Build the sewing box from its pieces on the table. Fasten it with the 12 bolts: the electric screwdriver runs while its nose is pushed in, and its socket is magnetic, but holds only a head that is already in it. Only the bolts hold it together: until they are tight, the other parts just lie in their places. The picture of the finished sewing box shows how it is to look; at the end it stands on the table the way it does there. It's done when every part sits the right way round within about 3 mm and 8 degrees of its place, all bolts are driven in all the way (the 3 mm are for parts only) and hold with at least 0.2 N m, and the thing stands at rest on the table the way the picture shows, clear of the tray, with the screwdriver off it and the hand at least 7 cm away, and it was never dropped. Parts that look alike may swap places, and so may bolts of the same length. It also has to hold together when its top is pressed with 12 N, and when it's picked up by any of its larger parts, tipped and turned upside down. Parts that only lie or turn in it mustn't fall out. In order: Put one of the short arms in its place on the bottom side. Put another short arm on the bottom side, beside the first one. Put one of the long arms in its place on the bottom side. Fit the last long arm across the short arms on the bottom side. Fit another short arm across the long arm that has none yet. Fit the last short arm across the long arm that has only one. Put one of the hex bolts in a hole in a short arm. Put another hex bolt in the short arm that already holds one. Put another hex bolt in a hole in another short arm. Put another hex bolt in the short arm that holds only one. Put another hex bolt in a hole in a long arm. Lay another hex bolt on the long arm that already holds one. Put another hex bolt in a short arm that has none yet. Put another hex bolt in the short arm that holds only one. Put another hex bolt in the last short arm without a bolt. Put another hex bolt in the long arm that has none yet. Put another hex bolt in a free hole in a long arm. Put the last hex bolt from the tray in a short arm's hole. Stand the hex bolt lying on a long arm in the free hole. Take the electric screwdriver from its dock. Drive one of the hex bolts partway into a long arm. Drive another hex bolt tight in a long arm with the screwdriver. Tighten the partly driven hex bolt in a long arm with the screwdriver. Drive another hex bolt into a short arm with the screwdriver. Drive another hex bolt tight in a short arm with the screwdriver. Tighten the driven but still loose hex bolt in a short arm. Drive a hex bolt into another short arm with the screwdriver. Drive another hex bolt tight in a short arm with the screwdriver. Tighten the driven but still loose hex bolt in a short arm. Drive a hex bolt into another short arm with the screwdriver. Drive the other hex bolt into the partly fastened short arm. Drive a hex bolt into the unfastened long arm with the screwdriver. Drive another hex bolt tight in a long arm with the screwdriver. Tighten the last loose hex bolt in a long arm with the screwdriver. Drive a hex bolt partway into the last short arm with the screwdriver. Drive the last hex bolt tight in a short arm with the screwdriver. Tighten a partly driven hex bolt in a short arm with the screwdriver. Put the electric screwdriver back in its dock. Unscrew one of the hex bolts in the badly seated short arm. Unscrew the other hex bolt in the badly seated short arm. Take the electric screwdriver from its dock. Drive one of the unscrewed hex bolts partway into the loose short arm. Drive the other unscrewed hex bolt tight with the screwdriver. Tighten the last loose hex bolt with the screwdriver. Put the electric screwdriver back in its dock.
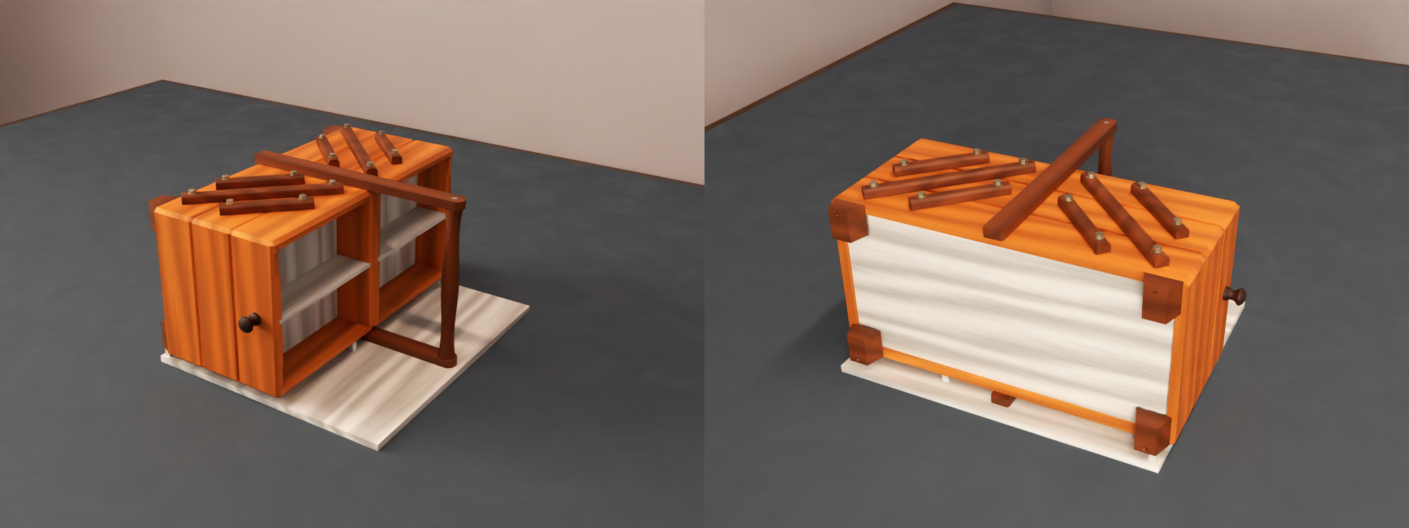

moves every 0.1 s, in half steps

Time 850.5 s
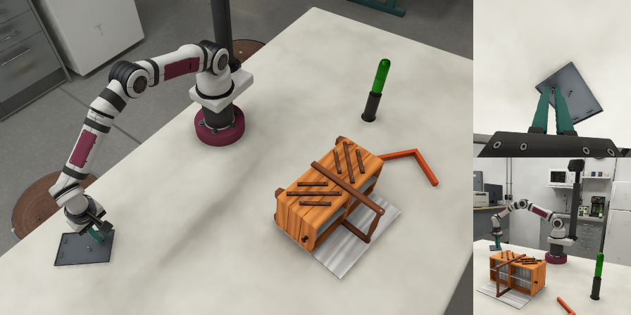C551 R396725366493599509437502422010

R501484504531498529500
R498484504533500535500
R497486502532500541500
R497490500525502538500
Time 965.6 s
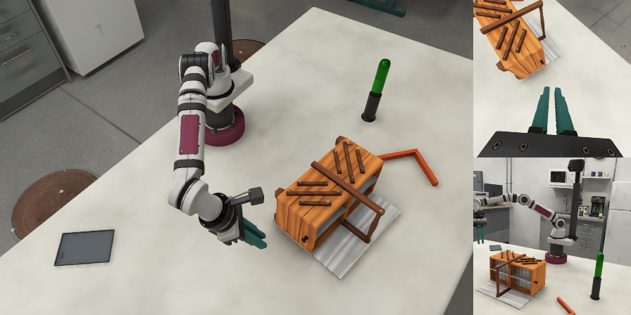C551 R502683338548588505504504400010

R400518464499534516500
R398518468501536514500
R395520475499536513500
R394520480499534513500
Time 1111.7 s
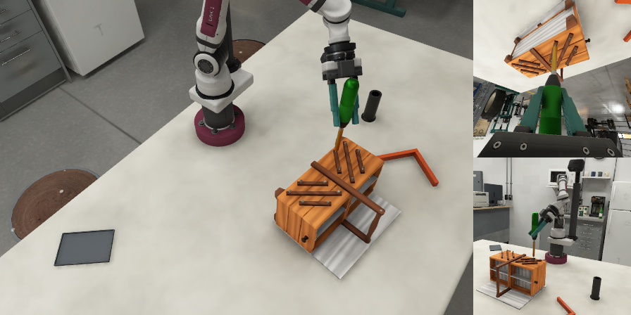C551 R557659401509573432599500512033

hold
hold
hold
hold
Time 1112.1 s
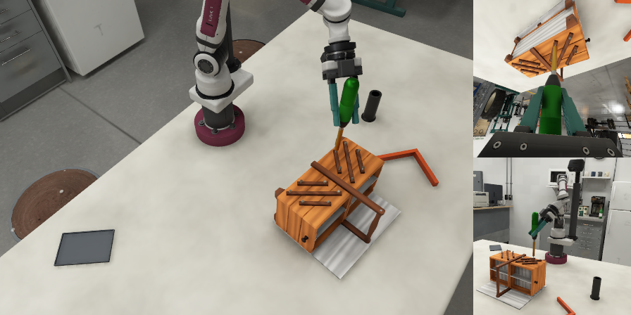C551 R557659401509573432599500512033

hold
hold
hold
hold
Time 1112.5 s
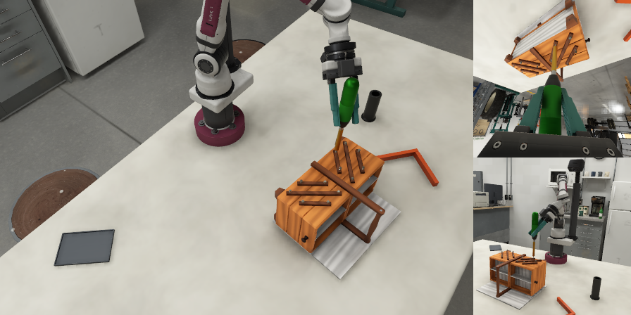C551 R557659401509573432599500512033

hold
hold
hold
hold
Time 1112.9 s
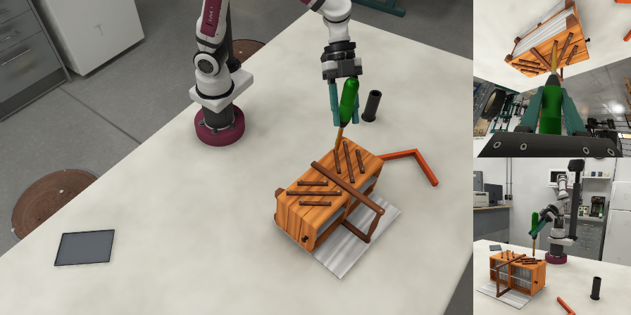C551 R557659401509573432599500512033

hold
hold
hold
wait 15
R498500501
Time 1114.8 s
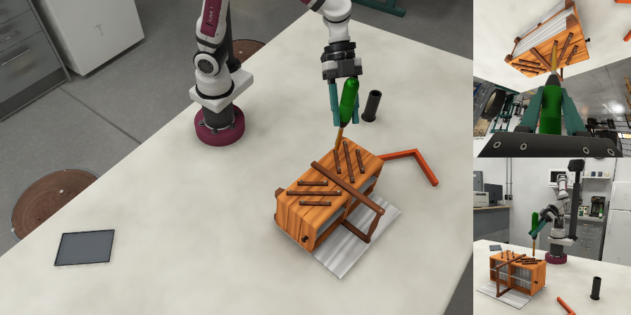C551 R557659401509573432599500512033

R498502501
R501502502
hold
R501500502
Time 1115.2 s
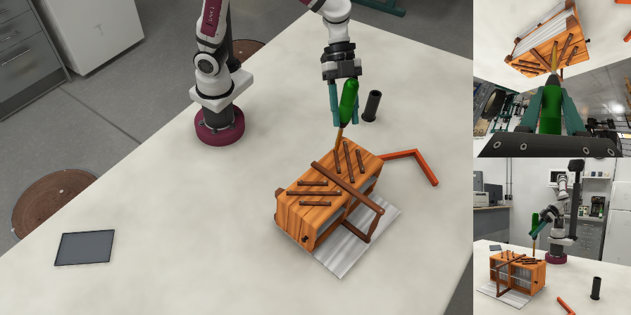C551 R557659401509573432599500512033

hold
hold
hold
hold
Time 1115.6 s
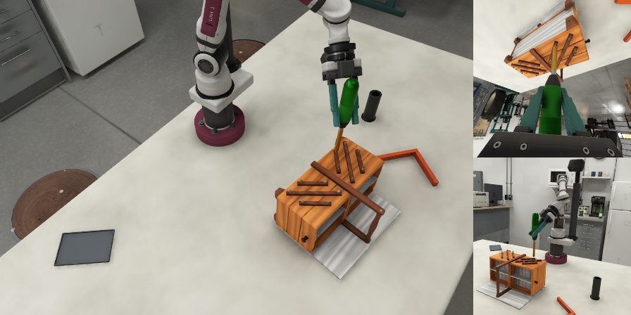C551 R557659401509573432599500512033

hold
hold
hold
hold
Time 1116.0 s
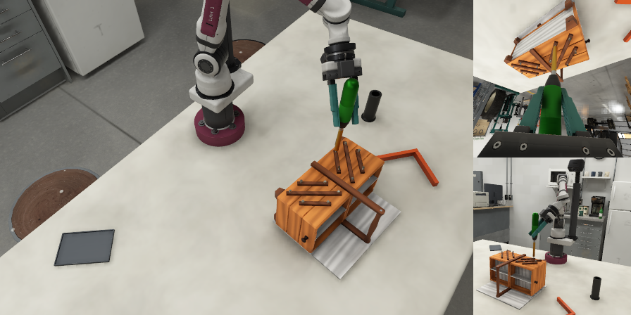C551 R557659401509573432599500512033

hold
hold
hold
hold
hold
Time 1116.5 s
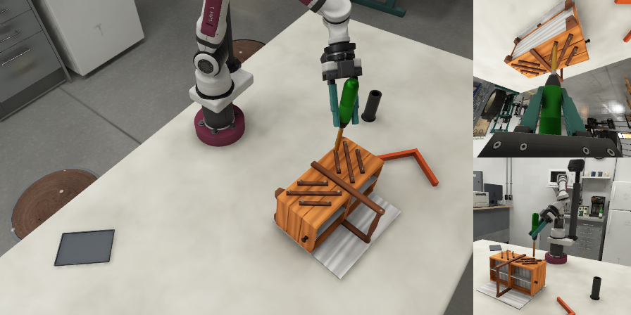C551 R557659401509573432599500512033

R500502500
R500506497
R500508497
hold
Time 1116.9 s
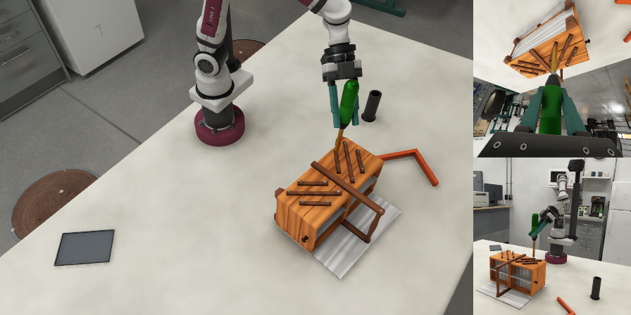C551 R557660401509573433599500513033

hold
hold
hold
hold
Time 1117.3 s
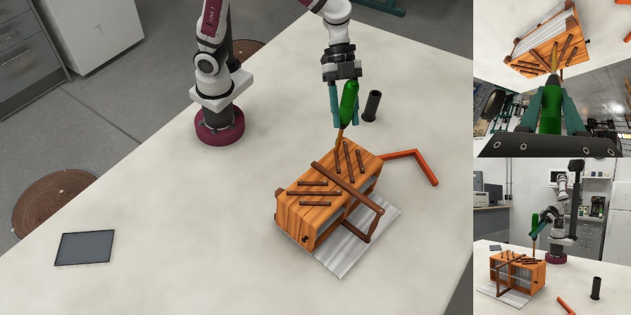C551 R557660401509573433599500513033

R499506498
hold
hold
R498506501
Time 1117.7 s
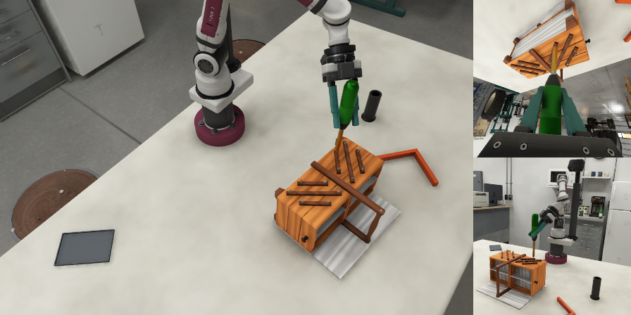C551 R557660401509573432599500513033

hold
hold
R500506500
hold
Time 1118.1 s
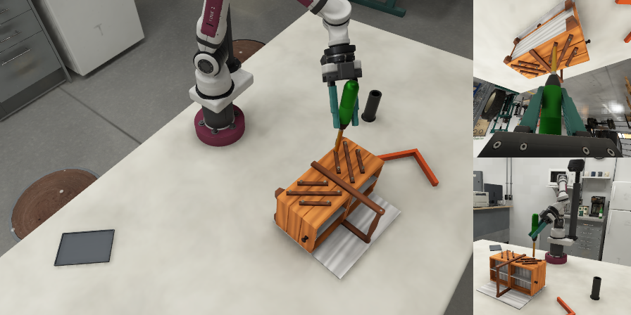C551 R557661401509573432599500512032

hold
hold
hold
hold
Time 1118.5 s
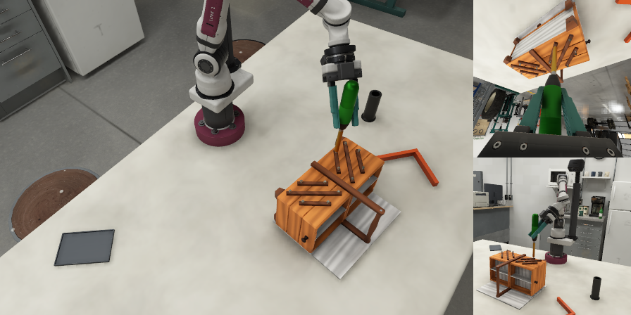C551 R557661401509573432599500512032

hold
hold
hold
hold
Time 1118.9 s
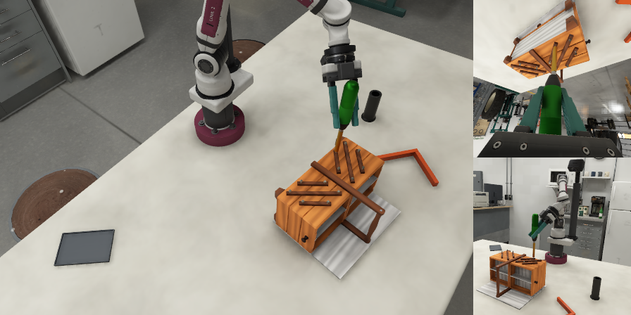C551 R557661401509573432599500513032

R499506498
R500508497
hold
hold
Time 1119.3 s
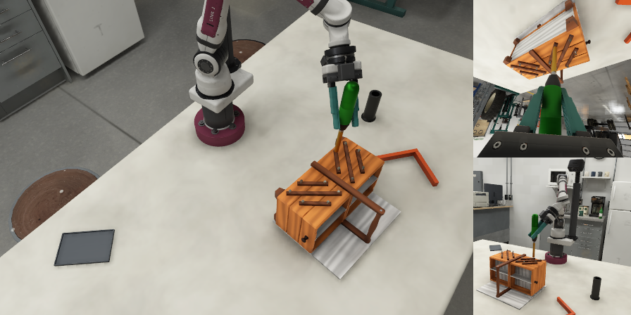C551 R557661401508573433599500513032

hold
hold
hold
hold
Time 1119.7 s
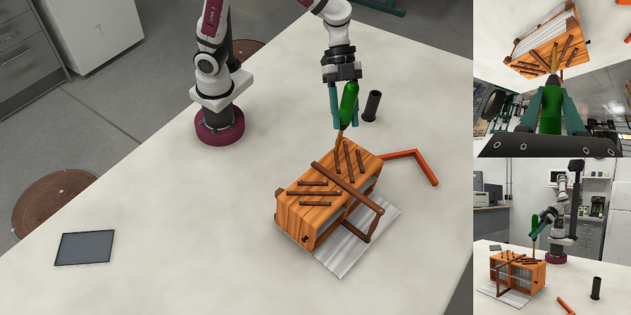C551 R557661401508573433599500513032

hold
hold
hold
hold
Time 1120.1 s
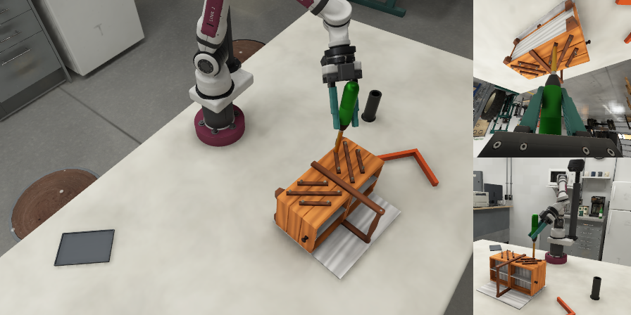C551 R557661401508573433599500513032

hold
hold
hold
hold
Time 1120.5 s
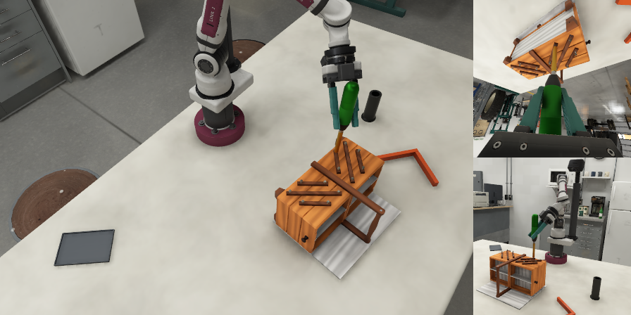C551 R557661401508573433599500513032

R499500498
R499496498
R499492498
R499488498
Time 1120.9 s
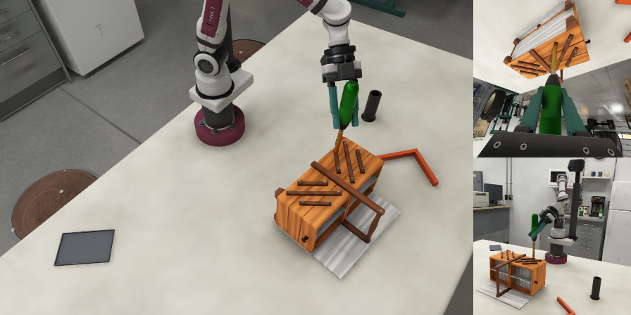C551 R557660401509574433599500513032

R500486500
R502490499
R500490497
R499488491500502500500
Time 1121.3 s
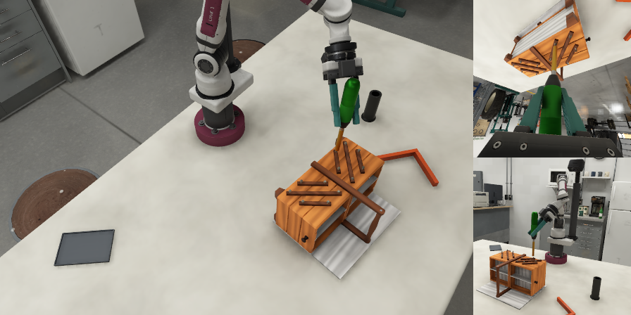C551 R557658400509573432599500512032

R497486475500506500500
R497486458500510500500
R496492446497512500500
R496496446497510500500
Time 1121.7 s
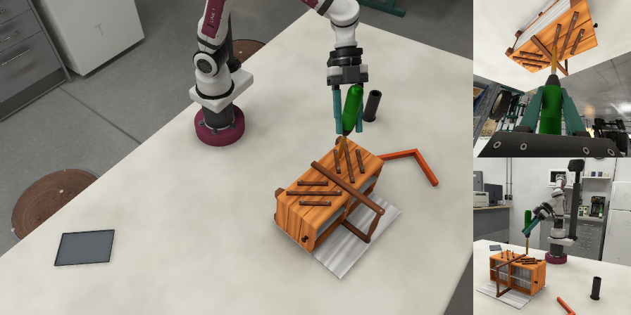C551 R556656390504573432600500505032

R497498462498508501500
R499500478
R500500490499502498500
hold
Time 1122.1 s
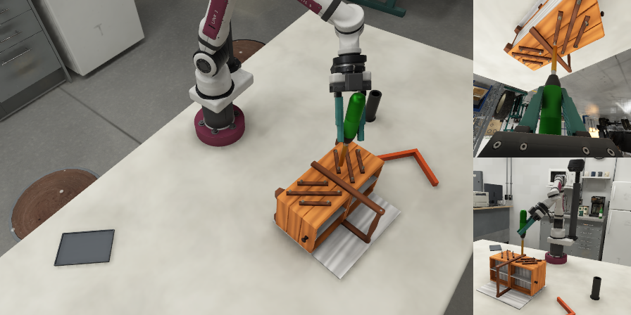C551 R556656386502573432600499502032

hold
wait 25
R500502500
R497508500
R494510499
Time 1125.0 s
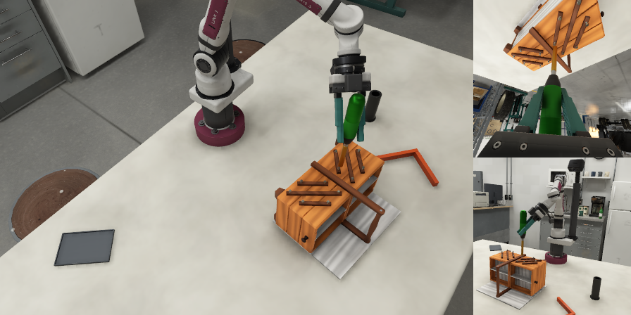C551 R556657386502573432600499502032

R497508500
R500506500501500502500
R501506502
R501504502
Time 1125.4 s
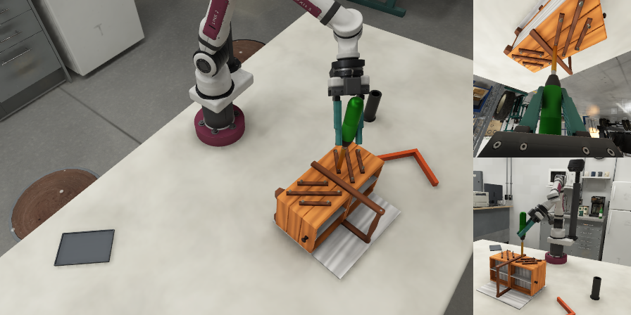C551 R555659386501573432600500502032

R502502503
hold
hold
hold
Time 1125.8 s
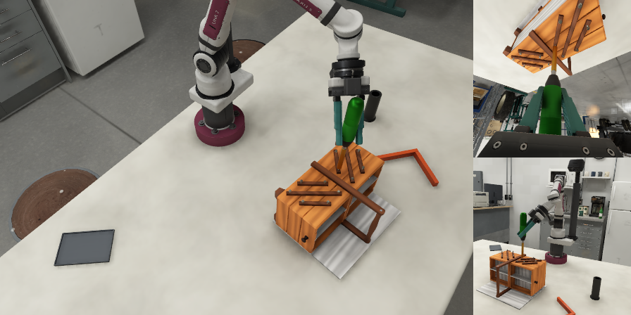C551 R556660386501573432600500502032

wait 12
R500500500
hold
R501500502
hold
hold
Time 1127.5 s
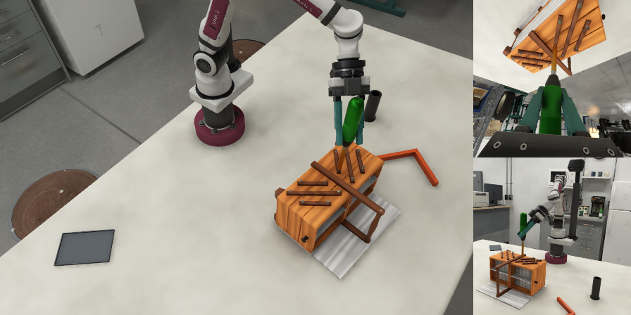C551 R556660386501573432600500502032

hold
hold
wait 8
R500504500
R500510500
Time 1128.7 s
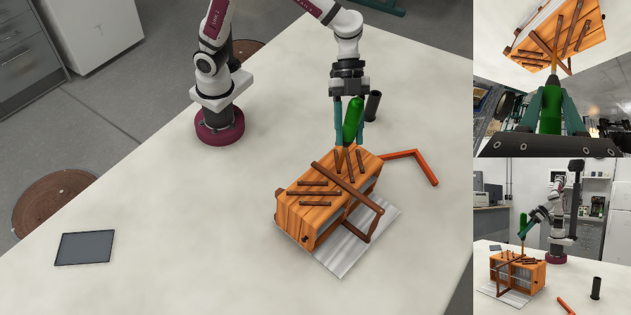C551 R556660386501573432600500502032

R500510500
hold
hold
hold
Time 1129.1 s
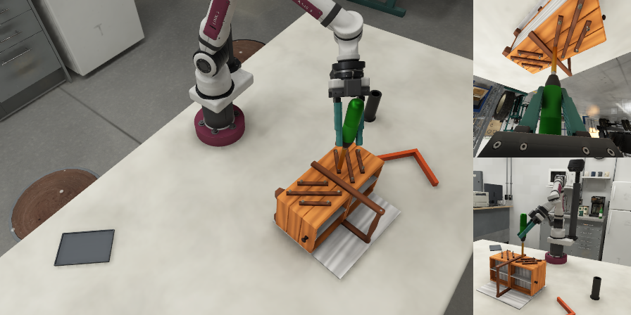C551 R556661386501573432600500502032

R499506498
hold
hold
hold
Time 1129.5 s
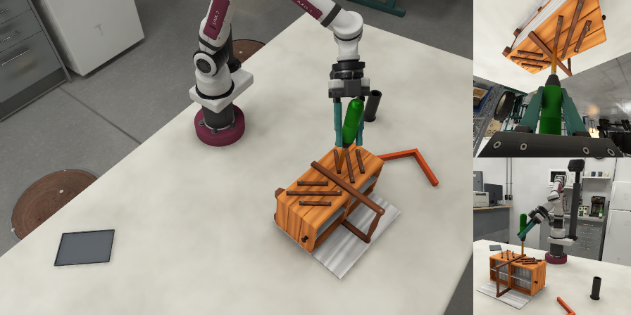C551 R556661386501573432600500502032

hold
hold
hold
R500506500
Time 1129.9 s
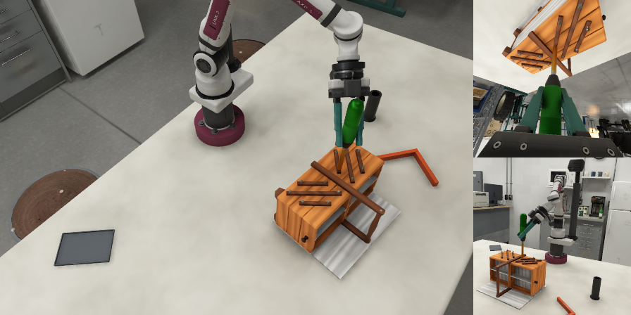C551 R556661386501573432600500502032

hold
hold
hold
hold
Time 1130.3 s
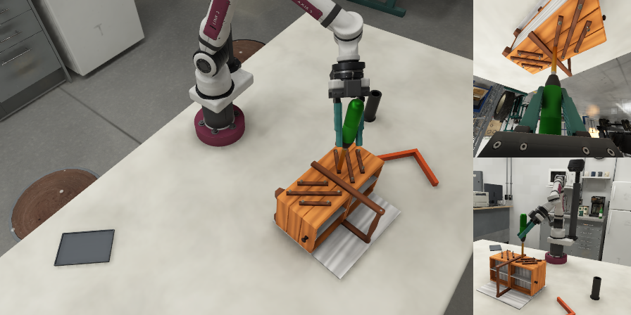C551 R556661386501573432600500502032

hold
hold
hold
hold
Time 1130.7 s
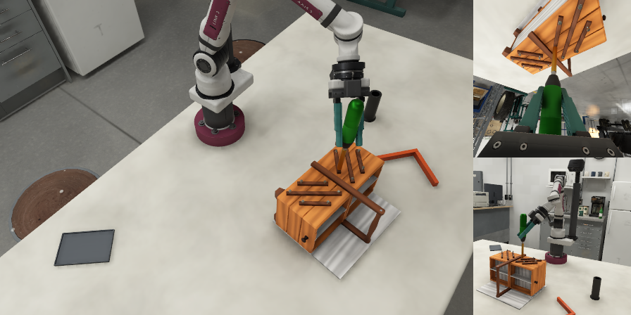C551 R556661386501573432600500502032

hold
hold
R499504498
R499506498
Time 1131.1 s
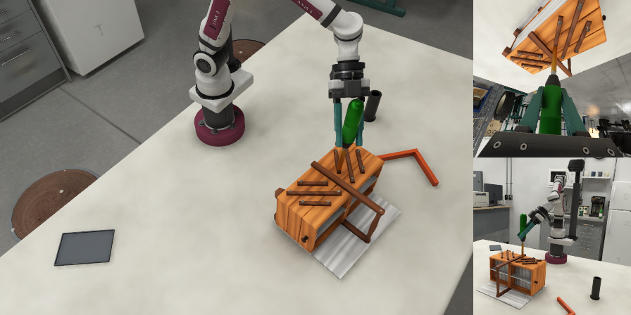C551 R556661386501573432600500502032

hold
hold
hold
R500506500
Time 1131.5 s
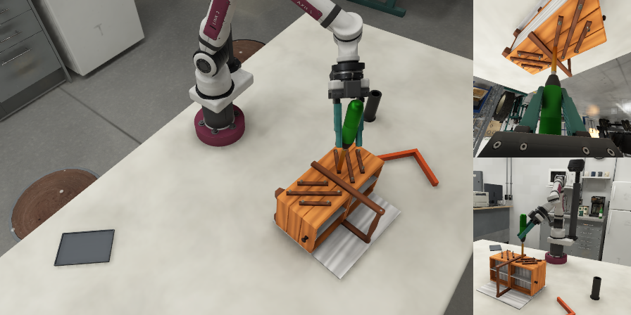C551 R556661386501573432600500502032

R502506499
hold
hold
hold
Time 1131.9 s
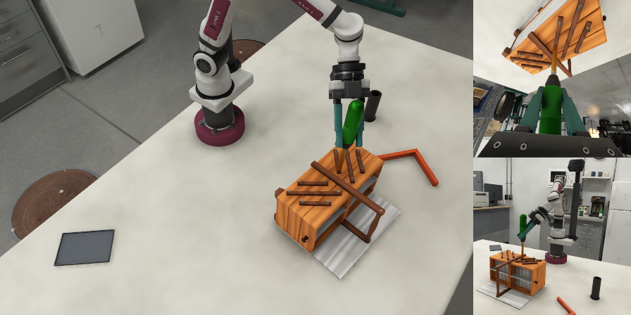C551 R556662386501573432600501502032

hold
hold
hold
hold
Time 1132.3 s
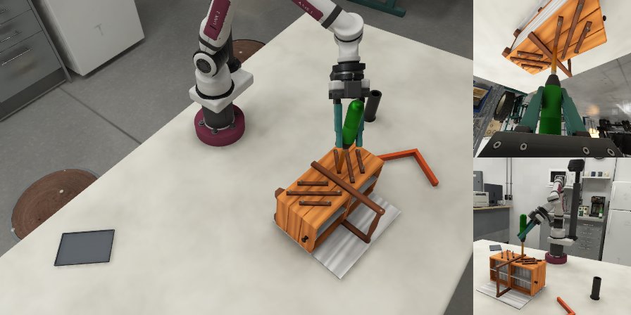C551 R556662386501573432600501502032

hold
hold
hold
hold
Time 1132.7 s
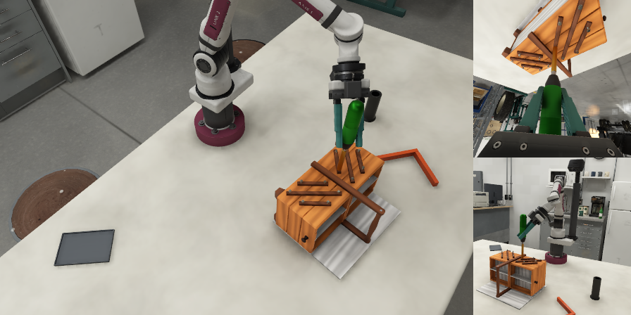C551 R556662386501573432600501502032

hold
hold
hold
hold
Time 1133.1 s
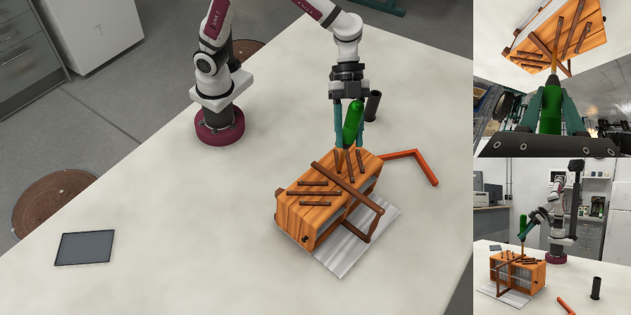C551 R556662386502573432600501503032

hold
hold
hold
hold
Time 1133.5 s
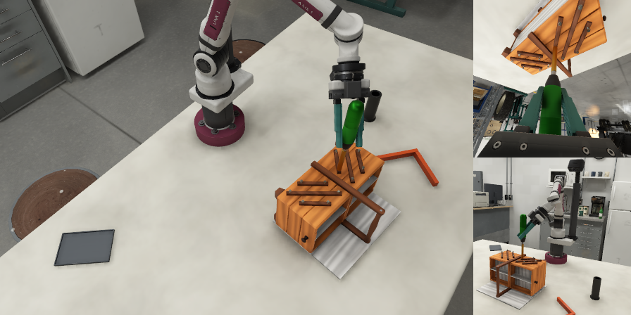C551 R556662386501573432600501502032

hold
hold
hold
hold
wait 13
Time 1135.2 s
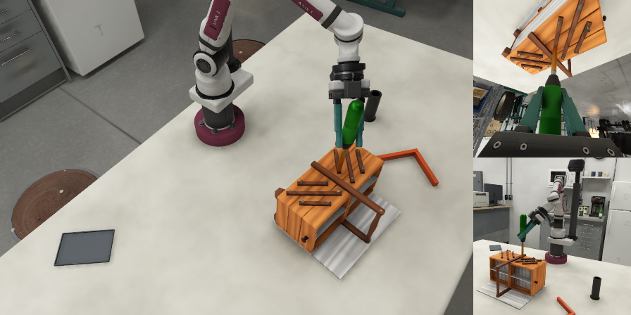C551 R556662386501573432600501502032

hold
hold
hold
hold
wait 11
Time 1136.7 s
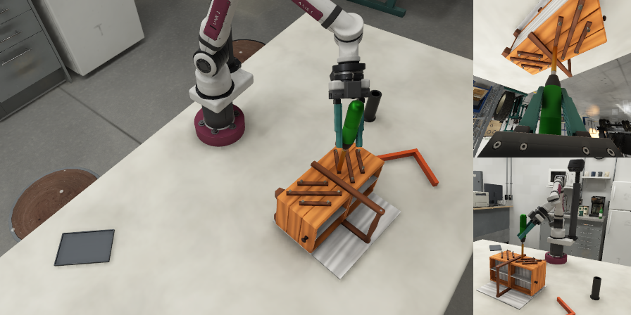C551 R556662386501573432600501502032

hold
hold
hold
hold
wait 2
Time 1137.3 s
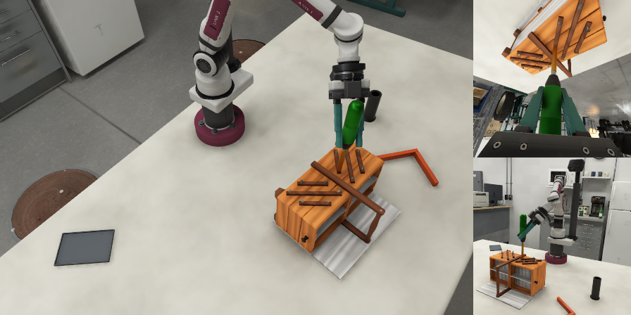C551 R556662386501573432600501502032

hold
hold
hold
hold
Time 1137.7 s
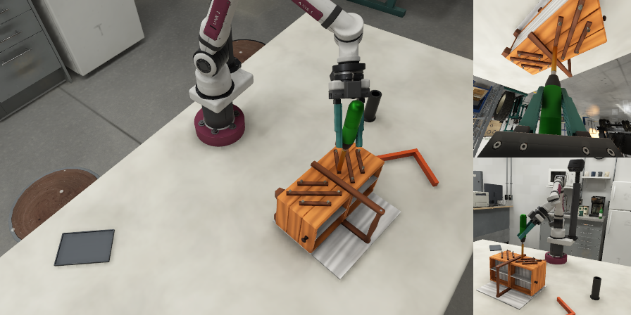C551 R556662386501573432600501502032

hold
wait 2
R500502500
R500498500
R500494500
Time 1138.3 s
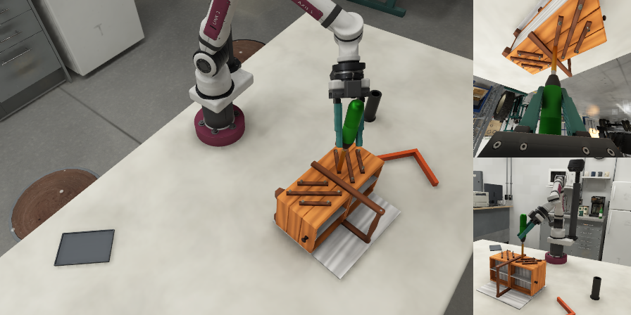C551 R556661386501573432600500502032

R500490500
R500484500
R498484501
R498488501
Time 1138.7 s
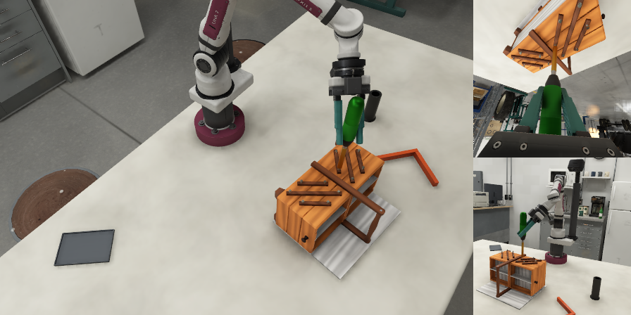C551 R556659386501573432600500502032

R501488502
R503488510500498500500
R502488530500494500500
R502490548500490500500
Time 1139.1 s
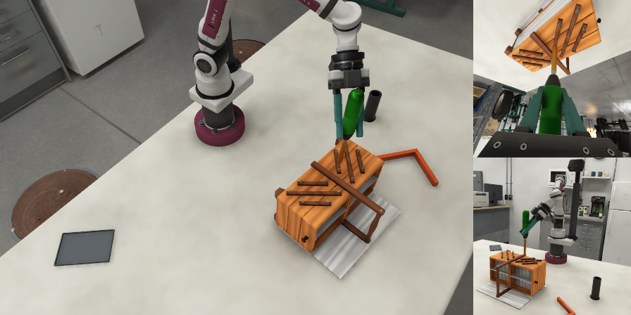C551 R556657391503573432600500505032

R507494557500488500500
R506498553500488500500
R503502538500492500500
R501502522
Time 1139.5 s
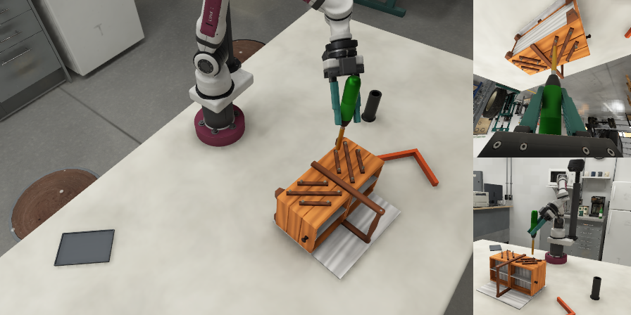C551 R557656400508572432599500512032

R501500509
hold
R501500502500498500500
hold
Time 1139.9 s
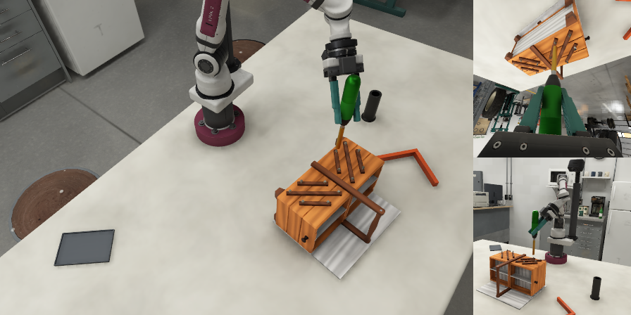C551 R557657401509573432599500513032

hold
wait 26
R498506501
R497516502502500499500
R498516501
